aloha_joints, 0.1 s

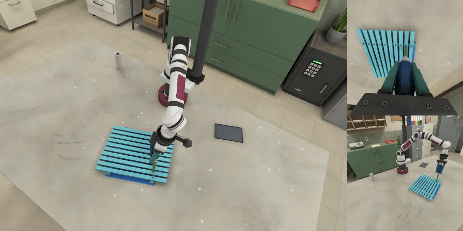R joints -30 44 70 -39 82 83, 453 191 160, 9 -24 -97, 94 34 0, 34. Camera 809 435 902, -59 -30 -75, -54 84 9
[-0.522, 0.775, 1.221, -0.680, 1.425, 1.442, 0.42]

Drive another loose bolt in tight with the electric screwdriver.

[-0.522, 0.780, 1.218, -0.681, 1.424, 1.443, 0.00]
